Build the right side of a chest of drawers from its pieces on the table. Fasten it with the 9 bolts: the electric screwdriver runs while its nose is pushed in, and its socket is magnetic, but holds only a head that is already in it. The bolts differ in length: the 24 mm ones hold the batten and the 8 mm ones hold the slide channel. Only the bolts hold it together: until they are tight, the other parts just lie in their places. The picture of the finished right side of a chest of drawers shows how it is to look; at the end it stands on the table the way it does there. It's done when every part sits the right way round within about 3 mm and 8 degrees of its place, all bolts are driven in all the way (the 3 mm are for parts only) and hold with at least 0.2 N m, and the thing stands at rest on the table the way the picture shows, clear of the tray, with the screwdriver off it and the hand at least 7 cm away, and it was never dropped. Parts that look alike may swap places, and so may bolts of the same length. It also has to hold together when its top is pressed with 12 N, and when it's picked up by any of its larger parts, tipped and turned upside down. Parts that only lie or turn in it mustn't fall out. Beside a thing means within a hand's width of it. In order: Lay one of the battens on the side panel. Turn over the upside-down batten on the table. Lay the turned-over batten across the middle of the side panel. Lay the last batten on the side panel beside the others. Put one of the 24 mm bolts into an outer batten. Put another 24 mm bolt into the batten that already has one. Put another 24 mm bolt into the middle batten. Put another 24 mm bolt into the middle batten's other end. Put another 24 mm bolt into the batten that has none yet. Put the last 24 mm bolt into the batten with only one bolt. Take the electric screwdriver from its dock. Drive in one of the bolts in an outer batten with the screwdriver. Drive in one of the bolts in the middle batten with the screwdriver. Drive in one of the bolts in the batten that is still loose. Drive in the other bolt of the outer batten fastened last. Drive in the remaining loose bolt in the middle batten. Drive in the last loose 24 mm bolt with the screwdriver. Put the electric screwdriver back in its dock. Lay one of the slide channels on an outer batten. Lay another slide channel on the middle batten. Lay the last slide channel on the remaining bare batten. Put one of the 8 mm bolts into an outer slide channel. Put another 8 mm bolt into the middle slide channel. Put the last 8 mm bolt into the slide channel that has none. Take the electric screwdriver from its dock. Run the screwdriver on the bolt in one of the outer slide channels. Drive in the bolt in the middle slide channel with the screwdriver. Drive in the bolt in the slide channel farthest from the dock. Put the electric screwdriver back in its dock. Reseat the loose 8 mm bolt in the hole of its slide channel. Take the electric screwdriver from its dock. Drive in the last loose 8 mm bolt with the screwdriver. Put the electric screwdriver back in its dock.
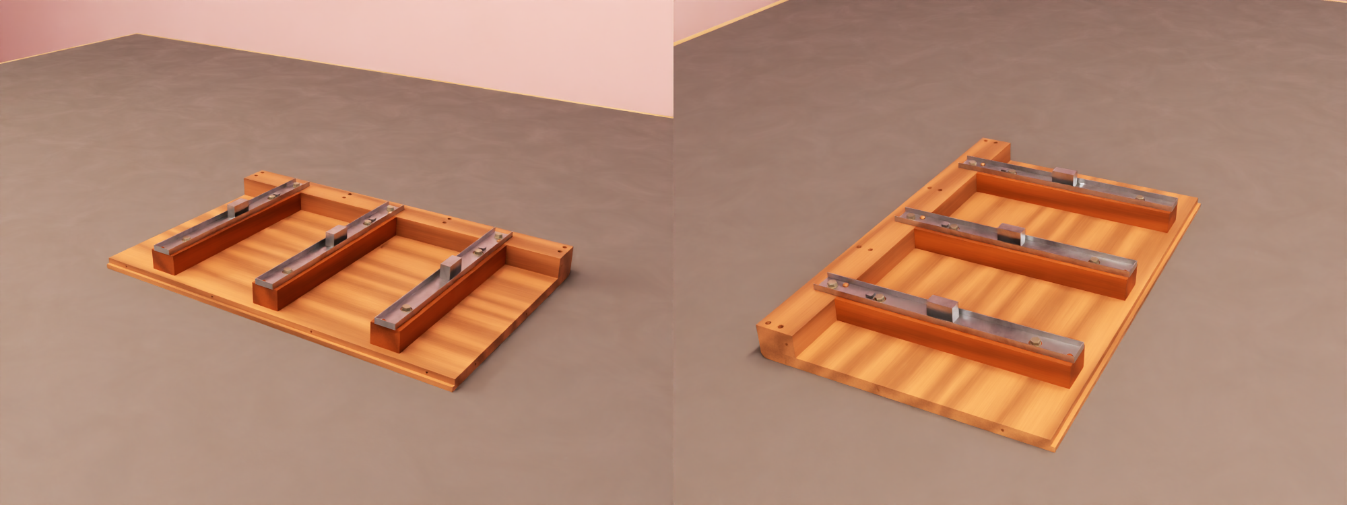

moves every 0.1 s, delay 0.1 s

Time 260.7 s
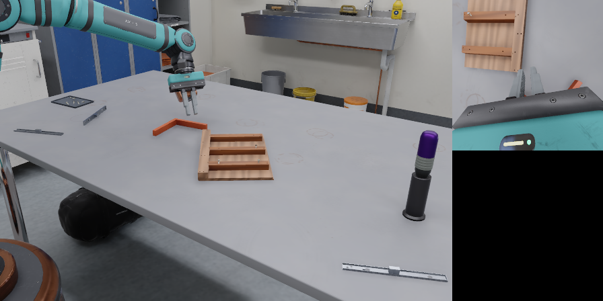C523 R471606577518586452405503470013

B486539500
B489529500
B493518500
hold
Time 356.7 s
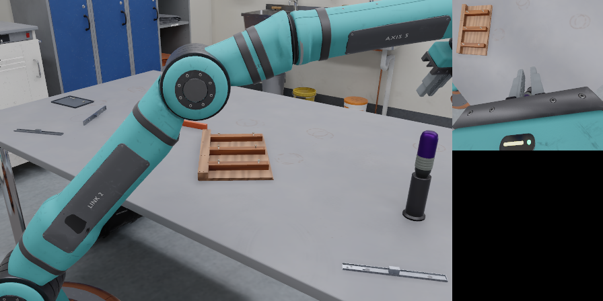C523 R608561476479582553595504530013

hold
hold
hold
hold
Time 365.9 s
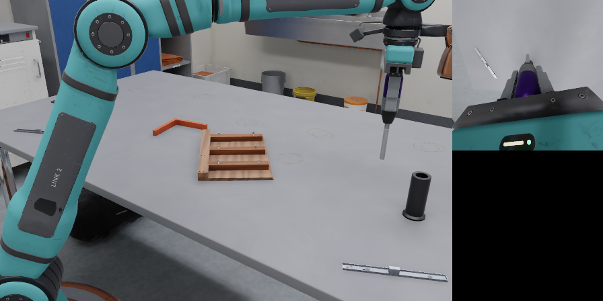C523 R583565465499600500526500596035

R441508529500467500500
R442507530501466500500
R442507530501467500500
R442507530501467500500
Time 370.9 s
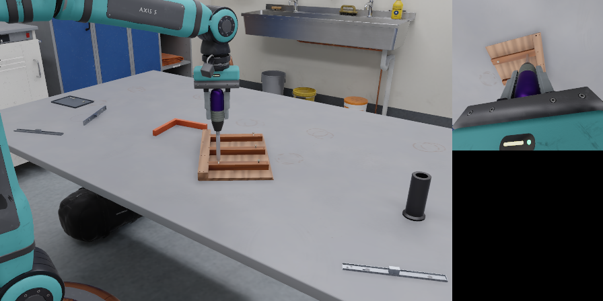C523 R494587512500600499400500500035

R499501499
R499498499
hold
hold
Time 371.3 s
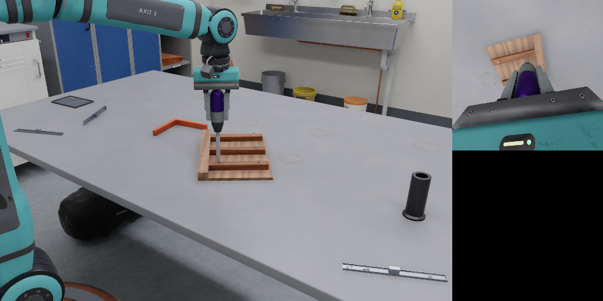C523 R494587512501600498400501500035

hold
hold
hold
hold
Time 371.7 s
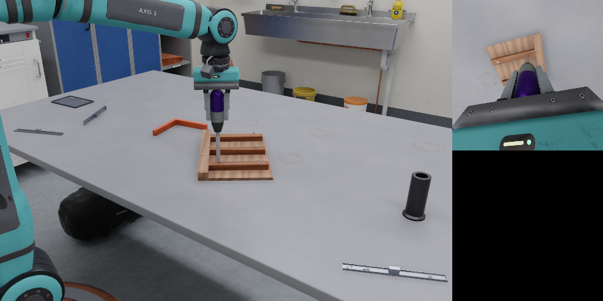C523 R494587512501600499400501500035

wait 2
R499501500
R499503500
R499505500
R499506500
R499504500501500501500
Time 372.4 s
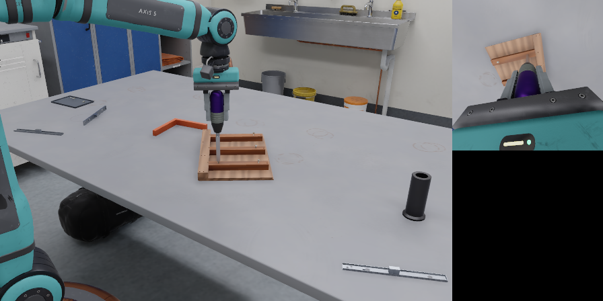C523 R494588512501600498400501500035

hold
R500503499
R499504499
hold
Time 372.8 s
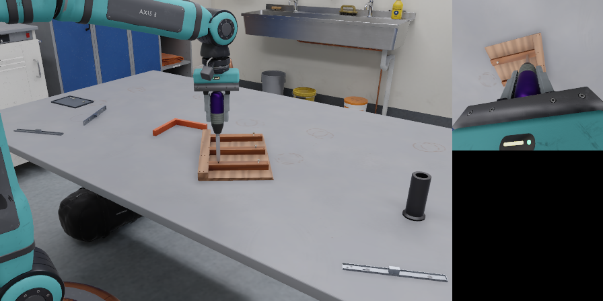C523 R494588512501600499400501500035

hold
R499504500
hold
hold
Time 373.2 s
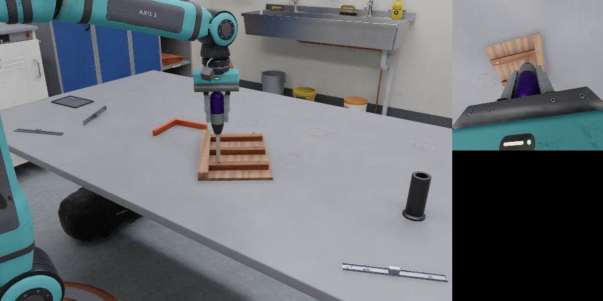C523 R494588512501600499400501500035

R499504500
hold
hold
R499504500
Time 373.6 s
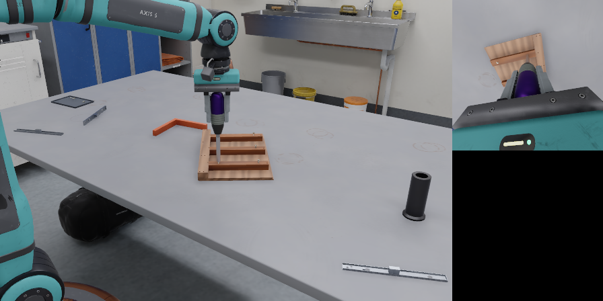C523 R494589512500600499400500500035

hold
R499504500
hold
hold
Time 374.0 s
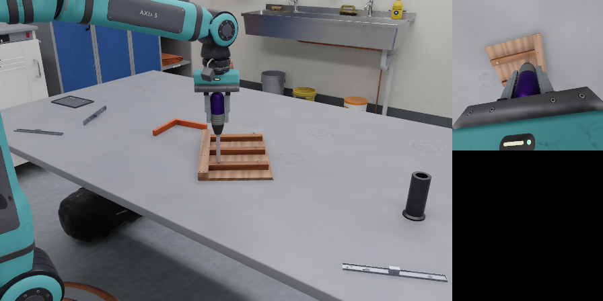C523 R494589512500600499400500500035

R499504500
hold
hold
R499504500
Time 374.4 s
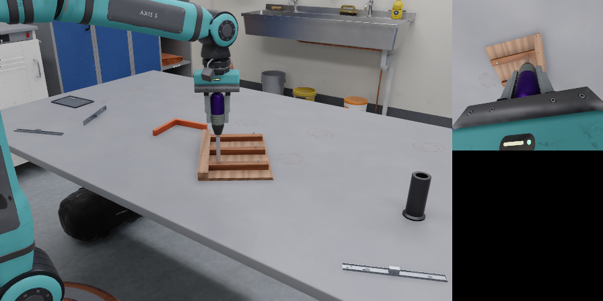C523 R494589512500600499400500500035

hold
hold
R498504500
hold
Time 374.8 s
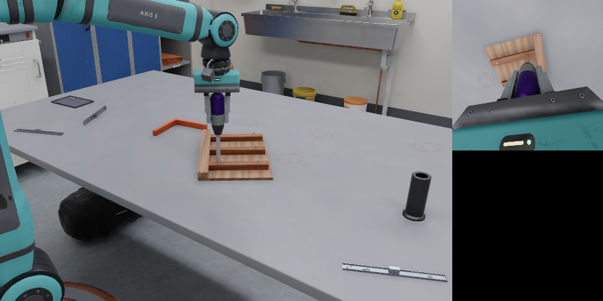C523 R495589512500600499400500500035

R499504500
R499504500
hold
hold
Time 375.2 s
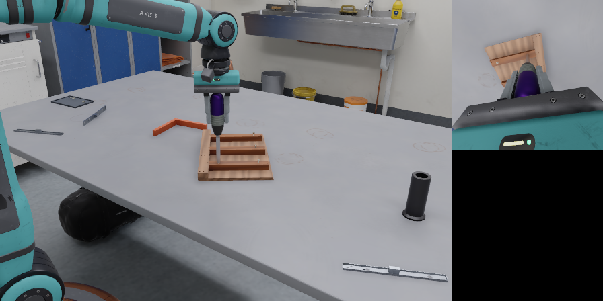C523 R494589512501600499400501500035

R499504500
hold
hold
hold
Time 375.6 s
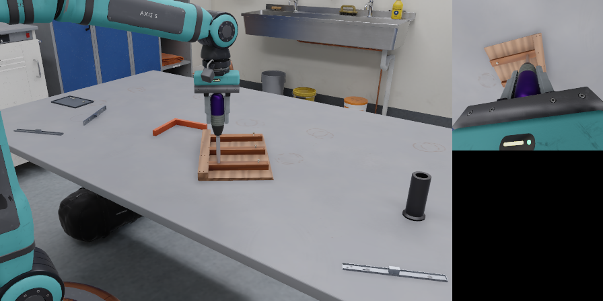C523 R494589512500600499400500500035

R499504500
hold
hold
hold
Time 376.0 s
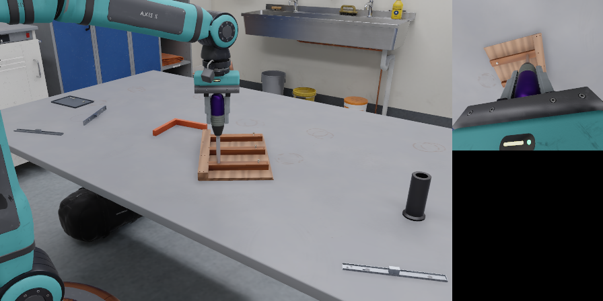C523 R494590512500600499400500500035

R499504500
hold
hold
hold
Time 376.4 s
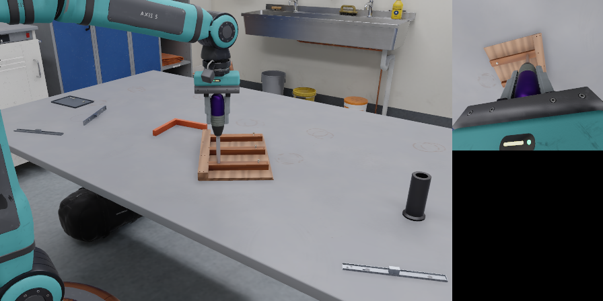C523 R495590512500600499400500500035

R499504500
hold
hold
hold
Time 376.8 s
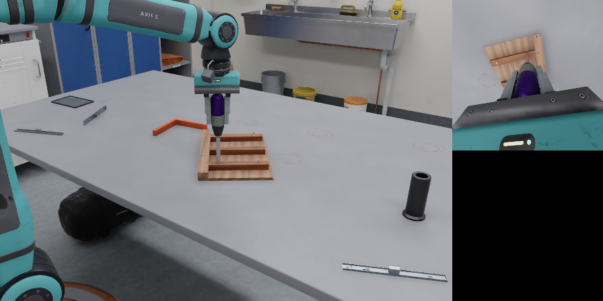C523 R495590512500600499400500499035

hold
hold
hold
hold
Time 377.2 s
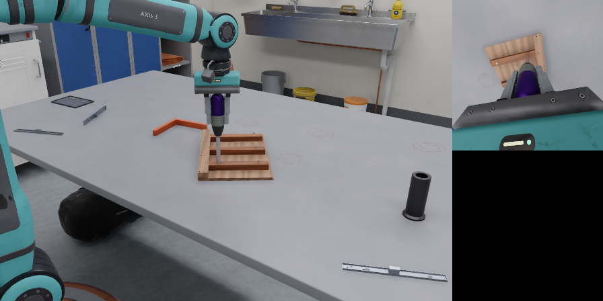C523 R495590512500600499400500500035

hold
hold
hold
R499501499
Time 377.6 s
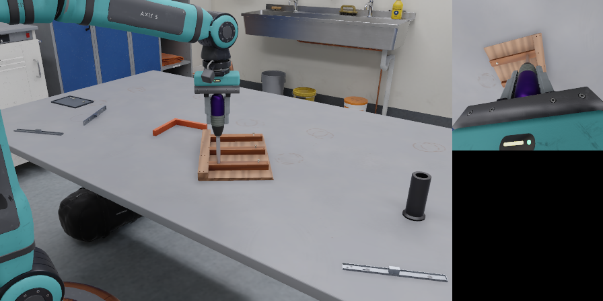C523 R495590512500600499400500500035

R498498498500500499500
R494497498500500497500
R490498498500500494500
R486500498500500490500
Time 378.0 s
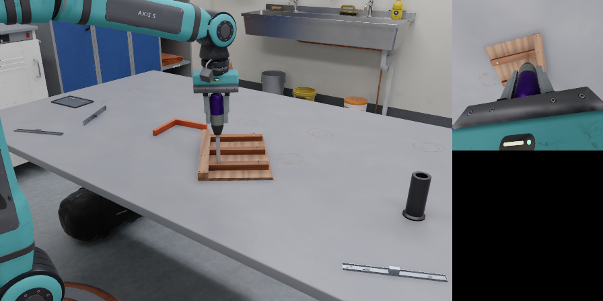C523 R494589512501600499400501500035

R483500498500500488500
R483501498500500488500
R483502499500500488500
R484503499499500488500
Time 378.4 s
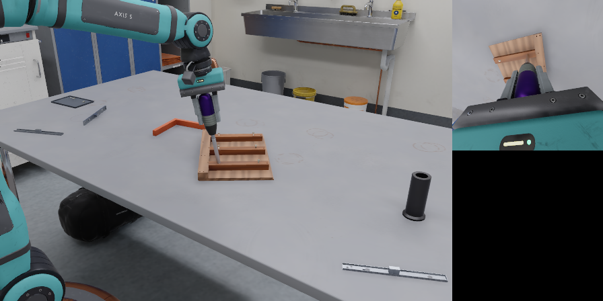C523 R489589512519598500402519500035

R484503499499500488500
R485504498500500490500
R487503498500500491500
R490501499500500494500
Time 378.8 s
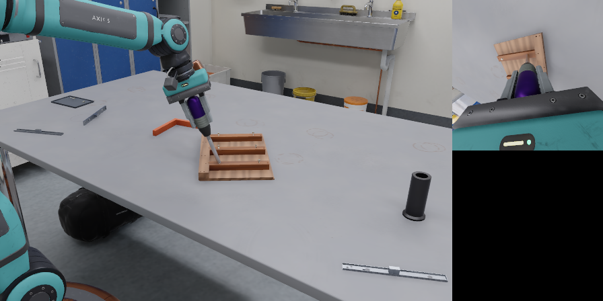C523 R484590512535594500406535499035

R494498499
R497494499
R499489500
R500484503500500501500
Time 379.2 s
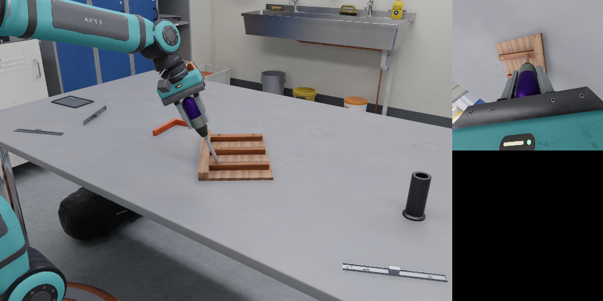C523 R483590512539592499408539500035

R503480509500500503500
R509482523500500509500
R515487538500500516500
R522492552499500521500
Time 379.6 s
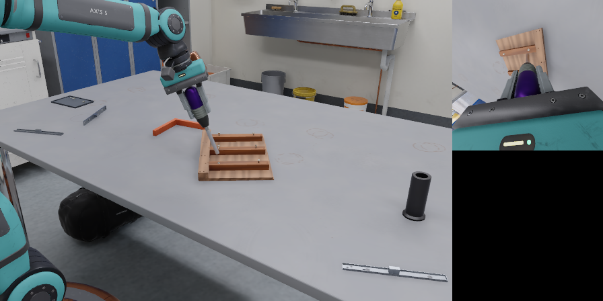C523 R484584516533594499406533500035

R524494557499500523500
R522495551500500521500
R517497539500500517500
R510498523501500511500
